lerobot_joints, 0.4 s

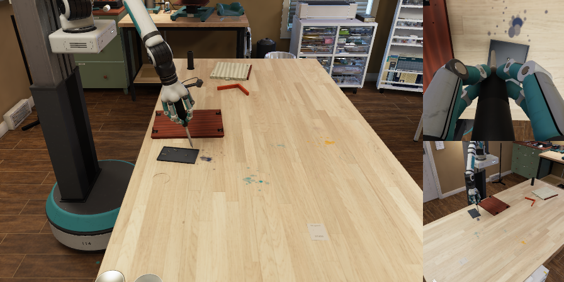R joints 45 52 85 22 36 81, 553 -422 915, 26 4 -96, -78 -58 -24, 26, tips 0 -19 147, 18 -5 147, 12 17 146, -13 18 147, -20 -6 146. Torso joints 775. Base. Camera 683 -1569 1505, -2 86 -52, 100 2 0
{"j1.pos": 45.5, "j2.pos": 52.1, "j3.pos": 84.9, "j4.pos": 22.2, "j5.pos": 35.7, "j6.pos": 81.3, "grip.pos": 16, "thumb_x.pos": 0.0, "thumb_y.pos": -19.3, "thumb_z.pos": 146.9, "index_x.pos": 18.3, "index_y.pos": -5.3, "index_z.pos": 146.5, "middle_x.pos": 12.2, "middle_y.pos": 17.1, "middle_z.pos": 145.8, "ring_x.pos": -13.1, "ring_y.pos": 18.4, "ring_z.pos": 146.8, "little_x.pos": -20.4, "little_y.pos": -6.0, "little_z.pos": 146.2, "t1.pos": 774.6, "forward.pos": 0.0, "left.pos": 0.0, "turn_left.pos": 0.0}

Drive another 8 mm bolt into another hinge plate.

{"j1.pos": 40.2, "j2.pos": 56.8, "j3.pos": 73.3, "j4.pos": 4.0, "j5.pos": 47.9, "j6.pos": 80.5, "grip.pos": 7, "thumb_x.pos": -2.0, "thumb_y.pos": 5.6, "thumb_z.pos": 131.7, "index_x.pos": -13.8, "index_y.pos": 7.3, "index_z.pos": 122.5, "middle_x.pos": -13.8, "middle_y.pos": -10.9, "middle_z.pos": 115.8, "ring_x.pos": 13.7, "ring_y.pos": -11.8, "ring_z.pos": 115.8, "little_x.pos": 16.4, "little_y.pos": 6.2, "little_z.pos": 117.2, "t1.pos": 774.7, "forward.pos": 0.1, "left.pos": -0.1, "turn_left.pos": 0.0}
